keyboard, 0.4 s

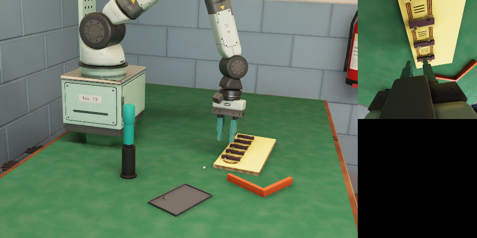R 166 475 1309, -5 99 -13, 93 0 -36, 29. Camera 552, 1 31 95, 100 -4 0

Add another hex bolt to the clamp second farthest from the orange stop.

> a44 r1 s44 k11 j4 z61
